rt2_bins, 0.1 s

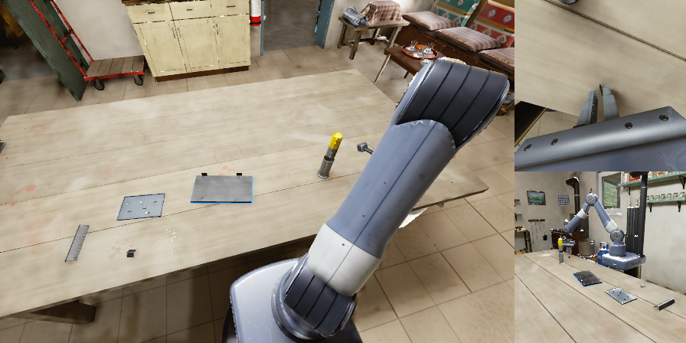R 336 -356 49, 0 0 -100, 60 -80 0, 13. Base. Camera 14 133 690, 60 -16 -78, -25 -97 0

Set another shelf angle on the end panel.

0 128 128 126 128 128 128 225 128 128 128
